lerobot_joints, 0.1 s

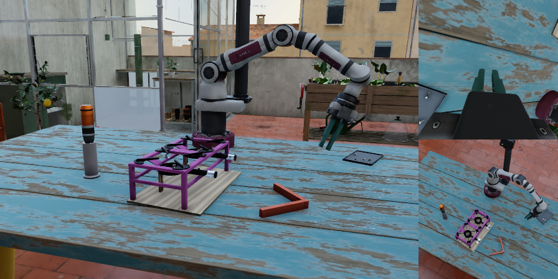R joints -77 59 64 -43 91 47, 163 420 71, 18 -36 -91, 12 -91 39, 14. Camera 1343 339 364, -94 -25 -24, -26 97 1
{"j1.pos": -76.7, "j2.pos": 58.7, "j3.pos": 64.4, "j4.pos": -42.5, "j5.pos": 91.3, "j6.pos": 46.7, "grip.pos": 17}

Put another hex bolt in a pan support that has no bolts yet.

{"j1.pos": -79.8, "j2.pos": 59.7, "j3.pos": 62.0, "j4.pos": -37.2, "j5.pos": 84.3, "j6.pos": 63.2, "grip.pos": 17}
